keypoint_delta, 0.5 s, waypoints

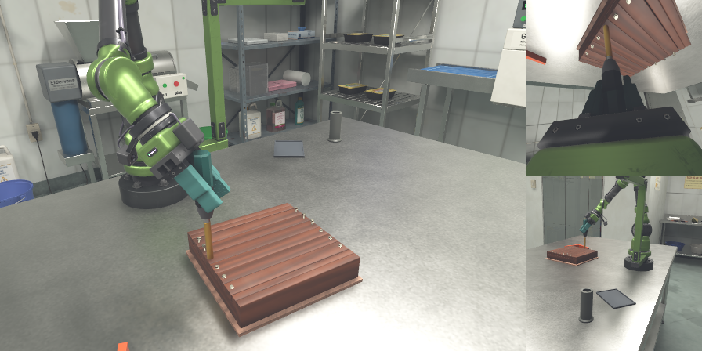R -78 263 511, 61 78 -13, 20 0 98, 33. Camera 432, -1 41 91, 100 2 0

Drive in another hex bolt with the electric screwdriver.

R500504500508499532495499469
